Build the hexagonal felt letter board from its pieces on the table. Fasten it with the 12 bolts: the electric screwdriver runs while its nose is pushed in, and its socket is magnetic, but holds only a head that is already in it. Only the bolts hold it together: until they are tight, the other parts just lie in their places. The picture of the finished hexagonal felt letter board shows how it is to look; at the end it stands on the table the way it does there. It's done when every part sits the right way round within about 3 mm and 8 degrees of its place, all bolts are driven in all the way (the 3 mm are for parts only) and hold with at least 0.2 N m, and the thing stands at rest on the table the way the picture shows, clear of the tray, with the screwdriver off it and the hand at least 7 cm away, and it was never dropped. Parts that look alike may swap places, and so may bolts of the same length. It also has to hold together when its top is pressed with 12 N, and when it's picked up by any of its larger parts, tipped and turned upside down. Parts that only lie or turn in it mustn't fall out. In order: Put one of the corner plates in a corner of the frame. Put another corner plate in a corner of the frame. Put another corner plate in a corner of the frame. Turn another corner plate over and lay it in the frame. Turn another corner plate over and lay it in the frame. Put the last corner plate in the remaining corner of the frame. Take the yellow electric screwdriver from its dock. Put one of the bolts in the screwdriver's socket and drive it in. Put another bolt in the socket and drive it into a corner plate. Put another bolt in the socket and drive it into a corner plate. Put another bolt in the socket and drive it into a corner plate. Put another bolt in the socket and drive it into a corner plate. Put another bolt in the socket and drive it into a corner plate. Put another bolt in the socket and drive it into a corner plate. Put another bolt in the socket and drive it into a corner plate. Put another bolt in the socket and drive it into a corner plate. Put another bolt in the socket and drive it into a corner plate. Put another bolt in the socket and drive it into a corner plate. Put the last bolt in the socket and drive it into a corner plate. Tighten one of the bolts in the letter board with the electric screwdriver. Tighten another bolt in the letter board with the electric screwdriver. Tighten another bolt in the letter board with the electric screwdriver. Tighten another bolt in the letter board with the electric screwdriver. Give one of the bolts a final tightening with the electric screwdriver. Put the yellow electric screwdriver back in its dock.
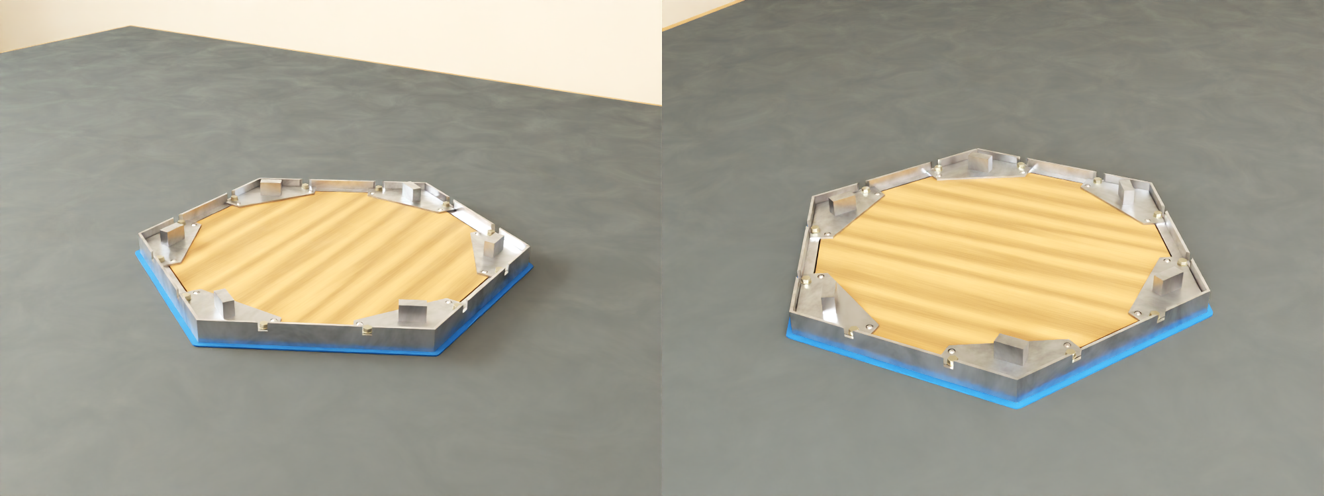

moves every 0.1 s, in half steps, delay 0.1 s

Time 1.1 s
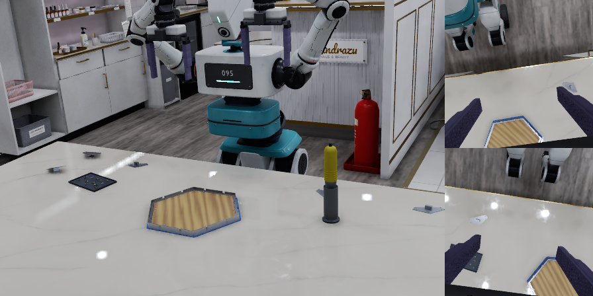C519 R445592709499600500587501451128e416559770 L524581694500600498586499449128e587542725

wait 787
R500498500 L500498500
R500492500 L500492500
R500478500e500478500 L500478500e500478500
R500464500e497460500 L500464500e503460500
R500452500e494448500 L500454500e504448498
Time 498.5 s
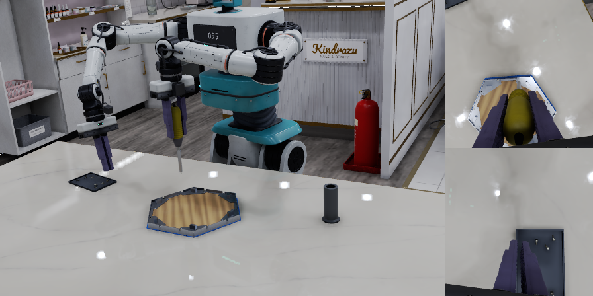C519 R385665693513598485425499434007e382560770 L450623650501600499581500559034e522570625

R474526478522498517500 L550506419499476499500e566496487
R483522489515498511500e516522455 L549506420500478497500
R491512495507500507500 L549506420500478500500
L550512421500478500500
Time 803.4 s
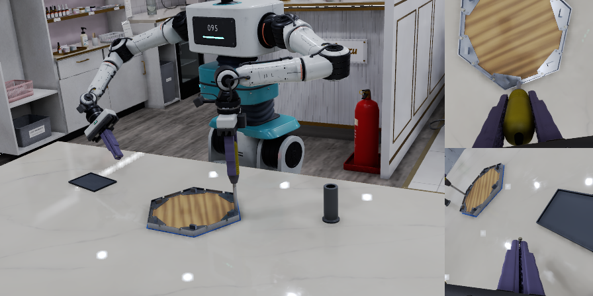C519 R396658709548558434425566503001e390581812 L490640610502600500520500598034e567571626

R513496528460474523500
R513496528459476524500
R513496528457478523500
R514494529456478525500
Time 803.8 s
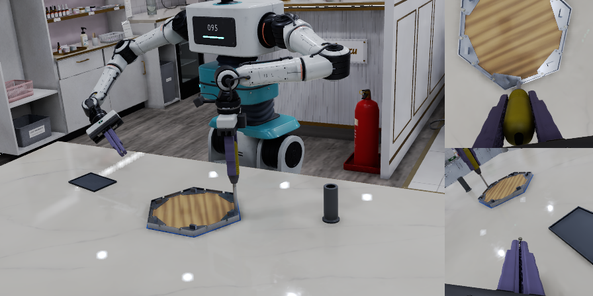C519 R399658715552545427417548471001e393584817 L490640610502600500520500598034e567571626

R515494530457480526500
R514494532457484526500
R514494532460486523500
R516496533465488520500
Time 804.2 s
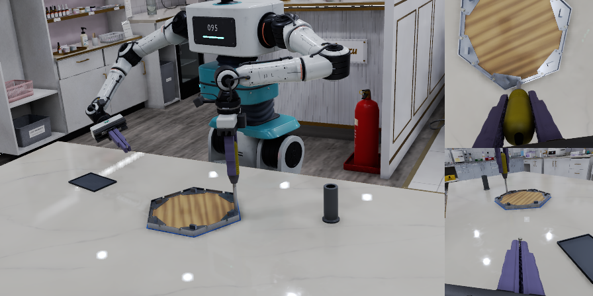C519 R401657721555531423417518448001e397587821 L490640610502600500520500598034e567571626

R513498531479494514500
R508498524492498506500
R506498514
hold
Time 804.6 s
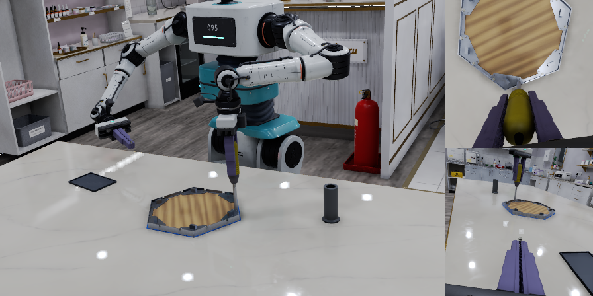C519 R403656727556524421418500442001e399588824 L490640610502600500520500598034e567571626

hold
hold
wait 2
L499508499
L500518500
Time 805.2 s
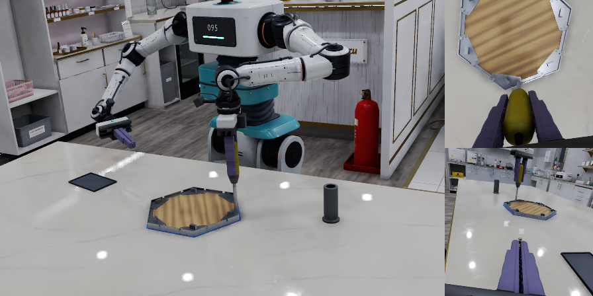C519 R404656728557524421419500442001e399587824 L490640610502600500520500598034e567571626

L500514500
L500504500
hold
hold
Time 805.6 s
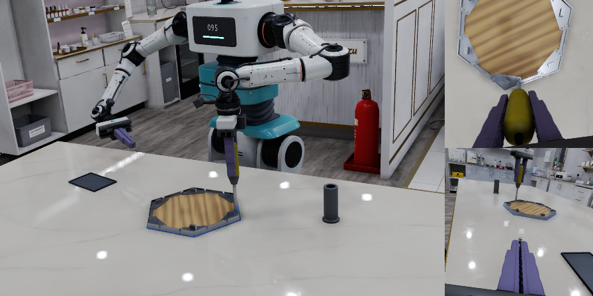C519 R404656728557524421419500442001e399587824 L490641610502600500520500598034e567571626

hold
hold
L500502500
L503496500
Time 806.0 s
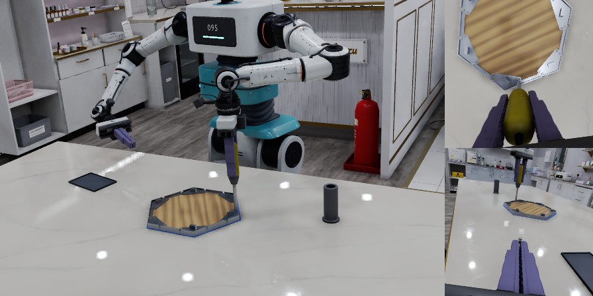C519 R404656728557524421419500442001e399587824 L490641610502600500520500598034e567571626

L503496500
hold
hold
hold
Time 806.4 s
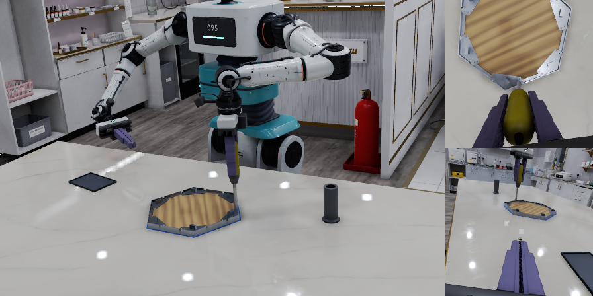C519 R404656728557524421419500442001e399587824 L490640610501600500520500598034e568571626

hold
L500502500
L499514499
L500520497
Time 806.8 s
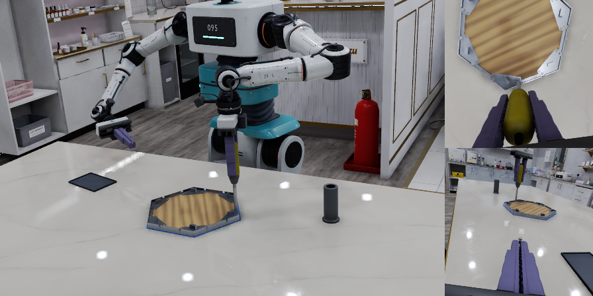C519 R404656728557524421419500442001e399587824 L490640610501600500520500598034e568571626

L500506497
L500494500
L500494500
R500500500
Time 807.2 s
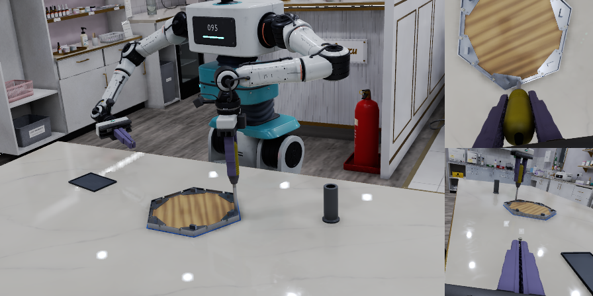C519 R404656728557524421419500442001e399587824 L490640610502600500520500598034e567571626

hold
hold
hold
L500504500
L500516500
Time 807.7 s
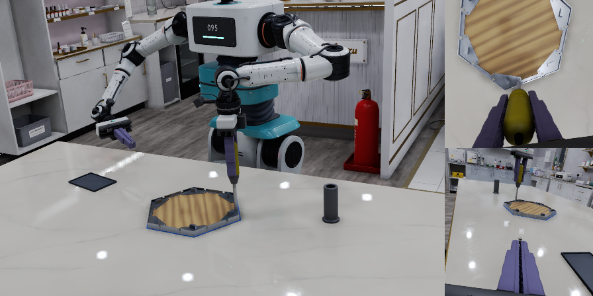C519 R404656728557524421419500442001e399587824 L490640610502600500520499598034e567571626

L500520500
L499504499
L497494500e501492499
L497496500
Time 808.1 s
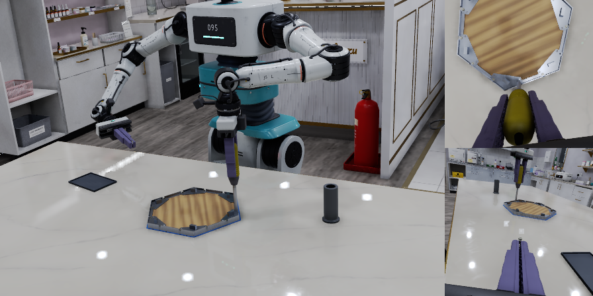C519 R404656728557524421419500442001e399587824 L490641610502600500520500598034e567571626

hold
hold
hold
hold
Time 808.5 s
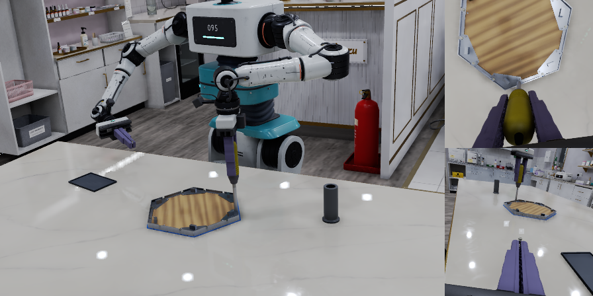C519 R404656728557524421419500442001e399587824 L490640610502600500520500598034e566570626

L500508500
L500520500
L500516500
L500498500
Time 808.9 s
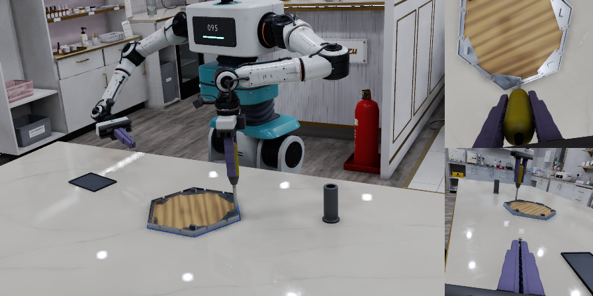C519 R404656728557524421419500442001e399587824 L490641610502600500520500598034e567571626

L500494500
L500498500
L500500500
hold
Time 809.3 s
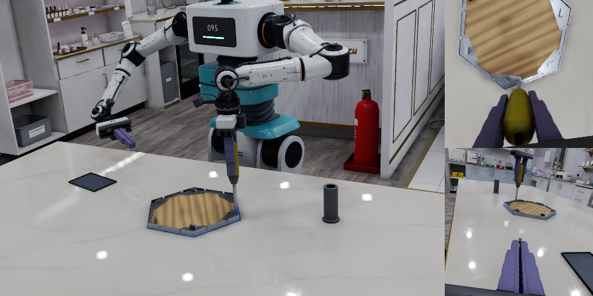C519 R404656728557524421419500442001e399587824 L490640610502600500520500598034e567570626

hold
hold
L500500500500518500500
L500500500500542500500
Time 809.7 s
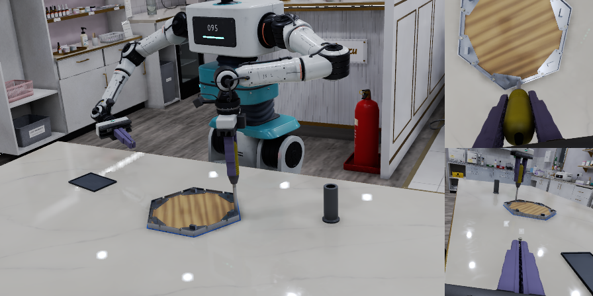C519 R404656728557524421419500442001e399587824 L490640610502600500520500598034e567570626

L501500501500570500500
L501500501500592500500
L501500501500604500500
L500500500500608500500e501492499
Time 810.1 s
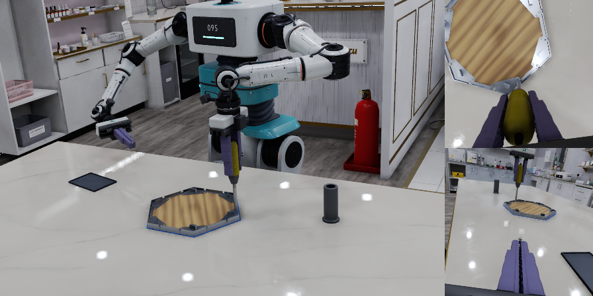C519 R404656728557524421419500442001e399587824 L489640612502600499564500577034e567570626

L500500500500608500500
L500500500500608500500
L500500500500608500500
L500500500500608500500
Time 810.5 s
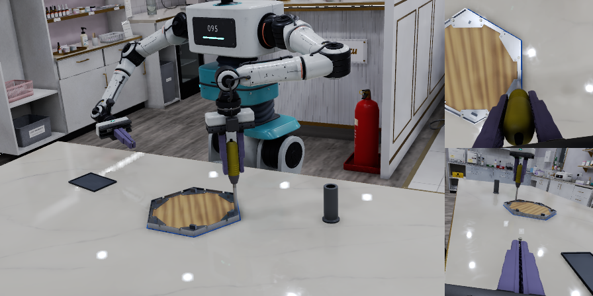C519 R404656728557524421419500442001e399588825 L490640616501600498600499506034e567569626

L500500500500608500500e500492500
L500500500500608500500
L499500499500608500500
L499498499500608500500
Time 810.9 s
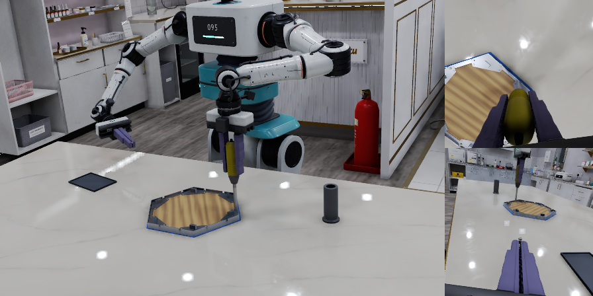C519 R404656728556524421419500442001e399587824 L493640617500600498572499431034e567568626

L499498499500608500500
L499498499500608500500
L500498500500608500500e501492499
L500500500500608500500
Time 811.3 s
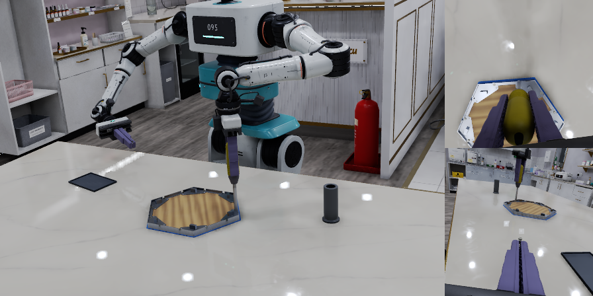C519 R404656728557524421419500442001e399587824 L496640617499600499499499400034e567569626

L499500499501608501500
L499500499501608501500
L500500500500608500500
L499500501500608500500e501494499
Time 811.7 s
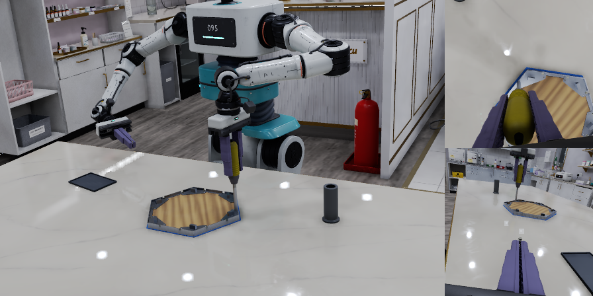C519 R404656728557524421419500442001e399587824 L498640614499600501426500433034e567568626

Re497496497 L500500500500608500500
L499500499501608501500
L499500499501608501500
L497500500500608500500
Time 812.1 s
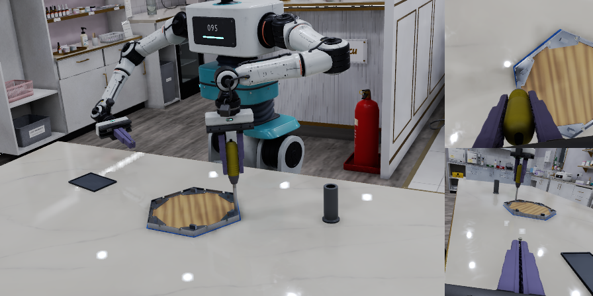C519 R404656728557524421419500442001e399587824 L497640610500600501400500508034e567566625

L499500501500608500500
L500500500500606500500
L500500500501588501500
L500500500500566500500
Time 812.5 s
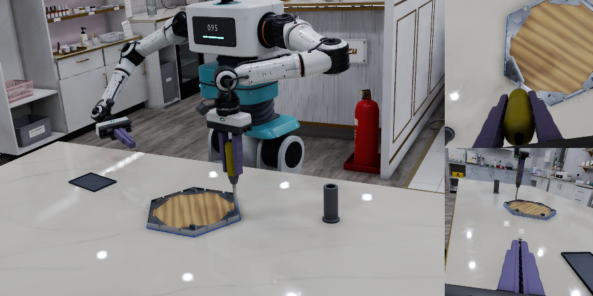C519 R404656728557524421419500442001e399587824 L493640609502600501438500578034e566567625

L500500500500538500500
L500500500500514500500
hold
hold
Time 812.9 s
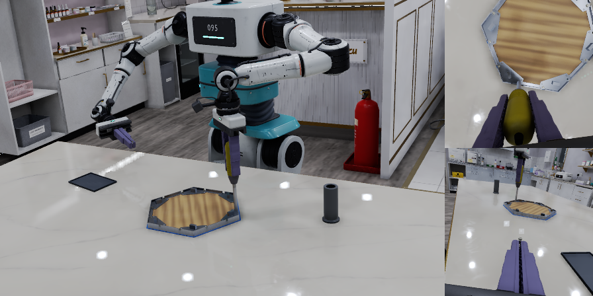C519 R404656728557524421419500442001e399587824 L492640609502600501465500594034e566567625

hold
L500504500
L500514500
L500518500
L500504500
L501492501
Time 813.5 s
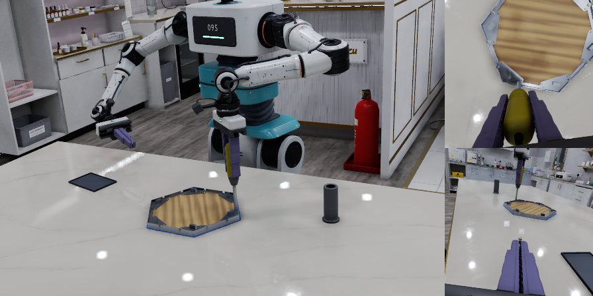C519 R404656728557524421419500442001e399587824 L492641609502600501465500594034e566567625

L501494501
hold
L500498500
hold
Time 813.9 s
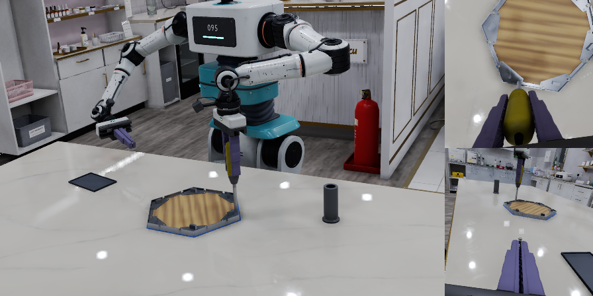C519 R404656728557524421419500442001e399587824 L492640609502600500465500594034e567567625

hold
L500498500500490500500
L501498499500470500500
L501500499500442500500
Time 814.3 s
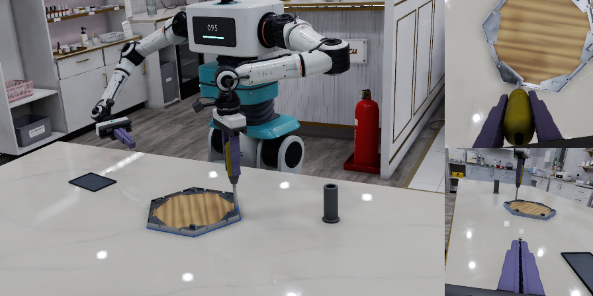C519 R404656728557524421419500442001e399587824 L492640609502600501462500593034e567567625

L501500499500414500500e503496500
L501500499499398499500
L500500500499394499500
L500500500499392499500
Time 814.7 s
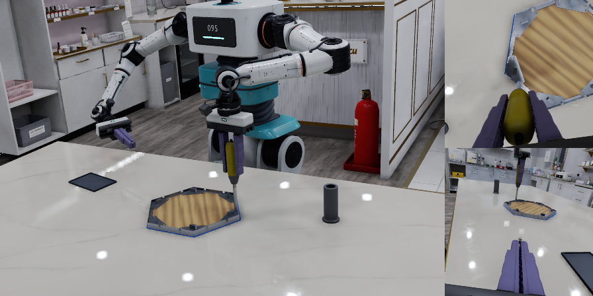C519 R404657728557524421419500442001e399587824 L495640609501600502417500556034e567567625

L500500500500392500500
L501500499500392500500e503498500
L500500500500392500500
L500500500500392500500
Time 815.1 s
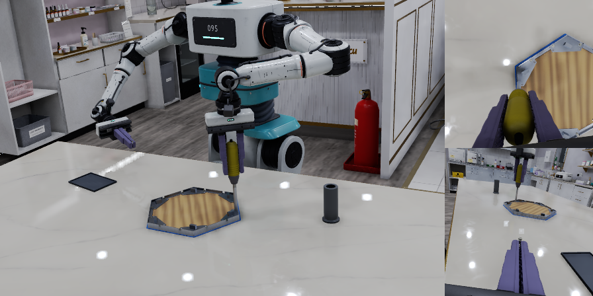C519 R404656728557524421419500442001e399587824 L497640611500600501402500478034e567567625

L500500500499392499500
L500500500497392500500
L500500500499392501500e504498501
L500500500499392501500
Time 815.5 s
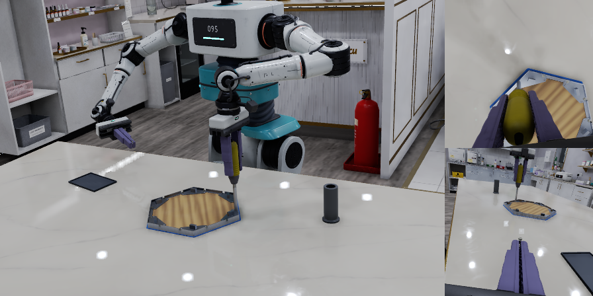C519 R404656728557524421419500442001e399587824 L497640615499600500450500414034e567568626

L500500500500392500500
L500500500500392500500
L500500500500392500500
L500500500500392500500e501498501
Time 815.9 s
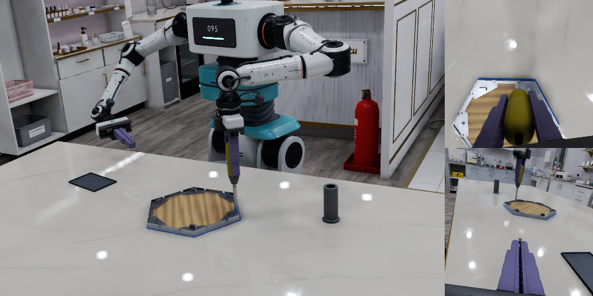C519 R404656728557524421419500442001e399587824 L495640617499600499529500404034e567569626

L500500500499392499500
L500500500497392500500
L500500500499392501500
L499500499500392500500
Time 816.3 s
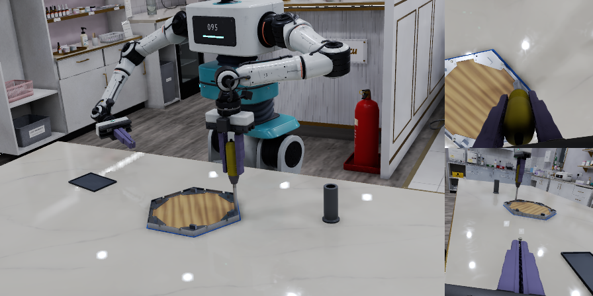C519 R404657728557524421419500442001e399587824 L491640617500600498590499456034e567569626

L497500500500392500500e497500497
L497500500499392499500
L499500499499392501500
L500500497499392501500
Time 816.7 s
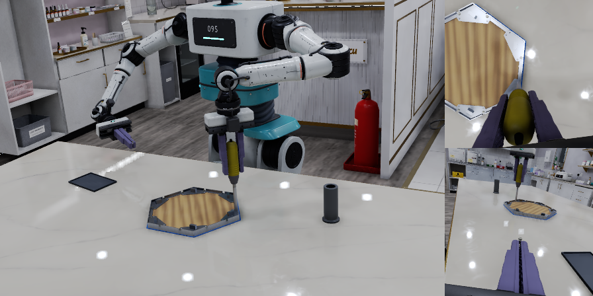C519 R404657728557524421419500442001e399587825 L489640614502600499594499535034e567570626

L499500499499392501500
L499500499497402500500e501498501
L499500499497424500500
L499500499499450501500
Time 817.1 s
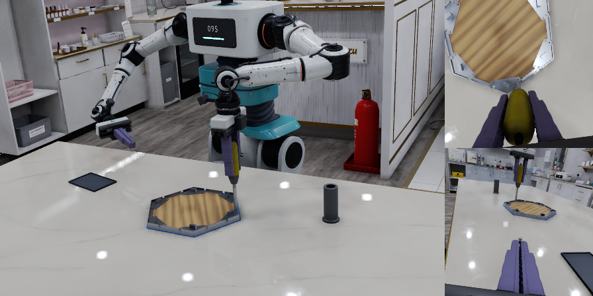C519 R404656728557524421419500442001e399587824 L490640611502600500541499591034e567570626

L499500499500476500500
hold
L500500500499500501500
hold
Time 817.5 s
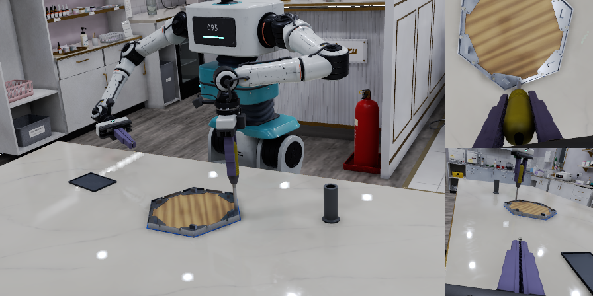C519 R404656728557524421419500442001e399587824 L490640610503600500518499598034e566571626

hold
hold
L499498499
L500496500
L500492500
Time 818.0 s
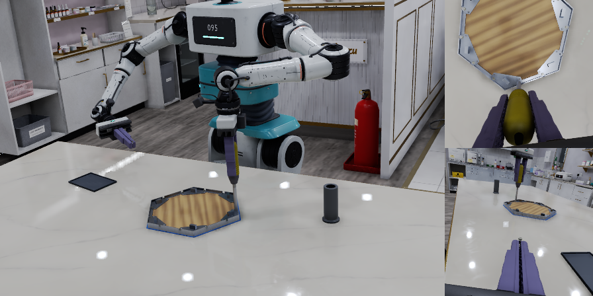C519 R404656728557524421419500442001e399587824 L490640610502600500519500598034e567570626

L500490500
L499488499
L500490500
L500492500
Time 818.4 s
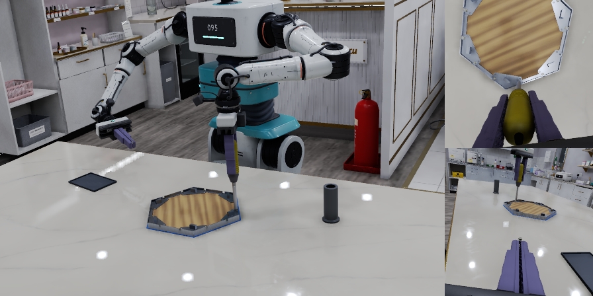C519 R404656728557524421419500442001e399587824 L490639610502600500519500598034e567570626

L500492500
hold
hold
hold
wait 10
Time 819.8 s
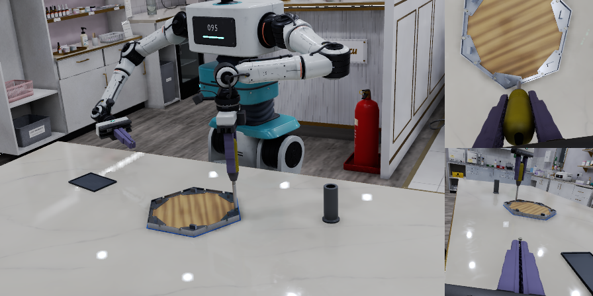C519 R404656728557524421419500442001e399587824 L490638610502600500519500598034e567570626

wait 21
R501500499 L501492501
R505500494 L501484501500504500500
R509502490 L495474506500508500500
R512502484 L482464519500510500500
R515502478 L468462538500516500500
